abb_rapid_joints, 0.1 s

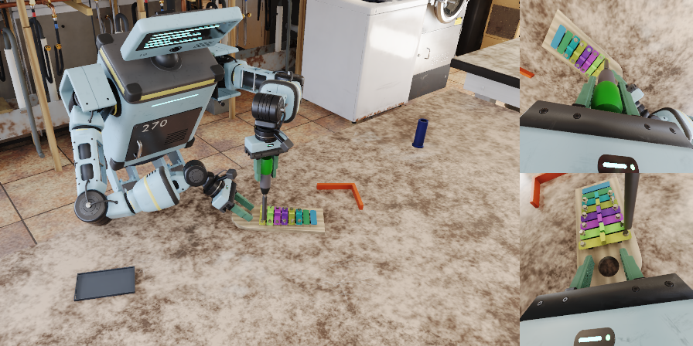R joints 74 22 -60 111 -149 62 23, 528 40 27, 51 58 -63, 76 -66 0, 48. L joints 128 10 -80 67 91 -102 44, 594 46 194, 0 0 -100, -23 -97 0, 38. Torso joints 328. Base. Camera 1486 -697 915, -66 54 -53, 62 79 3
T_ROB_R: MoveAbsJ [74.2,21.8,-60.1,111.3,-148.7,61.9,22.5], vmax, fine, tool0;
T_ROB_R: g_MoveTo 47.6;
T_ROB_L: MoveAbsJ [127.8,10.4,-80.0,67.4,90.7,-102.5,44.2], vmax, fine, tool0;
T_ROB_L: g_MoveTo 37.6;
Set_torso [327.8];
Set_base [0.0,0.0,0.0];

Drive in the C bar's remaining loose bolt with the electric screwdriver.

T_ROB_R: MoveAbsJ [74.1,21.7,-60.4,110.9,-148.8,62.1,22.5], vmax, fine, tool0;
T_ROB_L: MoveAbsJ [127.8,10.0,-80.1,68.0,90.3,-102.8,50.9], vmax, fine, tool0;
T_ROB_L: g_MoveTo 27.6;
Set_base [0.0,0.2,0.0];
